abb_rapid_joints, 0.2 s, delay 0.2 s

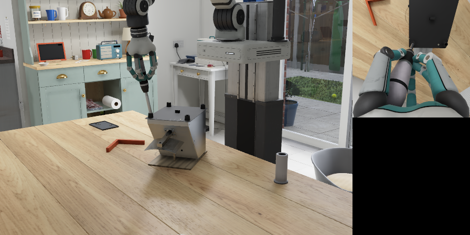R joints -18 38 88 -2 63 -54, 599 164 343, -13 -8 -99, 28 95 -11, 17, tips 0 -32 149, 15 -3 145, 6 5 140, -5 9 141, -17 3 145. Torso joints 835. Base. Camera 1339 1481 571, -54 -81 -24, -83 56 -2
MoveAbsJ [-17.6,37.6,88.0,-1.8,62.8,-54.4], vmax, fine, tool0;
g_MoveTo 16.8;
Set_thumb [0.0,-31.7,149.3];
Set_index [14.6,-2.7,145.4];
Set_middle [5.5,5.1,139.8];
Set_ring [-4.9,8.7,141.4];
Set_little [-17.3,3.3,144.7];
Set_torso [834.8];
Set_base [0.0,0.0,0.0];

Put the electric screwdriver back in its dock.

MoveAbsJ [-19.0,35.2,91.1,-4.2,60.4,-51.5], vmax, fine, tool0;
g_MoveTo 2.0;
Set_thumb [-1.0,2.5,130.6];
Set_index [1.6,-1.7,138.4];
Set_middle [-3.5,-4.8,130.8];
Set_ring [4.0,-5.1,129.8];
Set_little [8.7,-15.7,131.7];
Set_base [-0.2,0.0,0.0];
